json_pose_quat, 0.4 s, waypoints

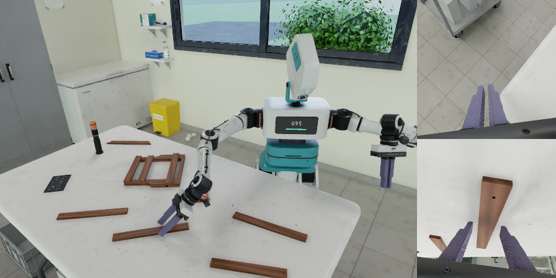R 657 -579 22, 22 -67 -71, 95 31 0, 58. L 458 329 143, 34 -1 -94, 32 -94 12, 9. Base. Camera 1559 -218 875, -89 -14 -44, -14 99 -4
{"right": {"position": [0.657, -0.579, 0.022], "rotation": [0.306, 0.542, 0.750, -0.225], "gripper": 0.058}, "left": {"position": [0.458, 0.329, 0.143], "rotation": [0.033, 0.970, 0.170, 0.169], "gripper": 0.009}, "base": [0.000, 0.000, 0.000]}

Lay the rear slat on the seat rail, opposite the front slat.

{"right": {"position": [0.658, -0.580, 0.021], "rotation": [0.308, 0.542, 0.749, -0.224]}, "left": {"position": [0.458, 0.329, 0.144]}}
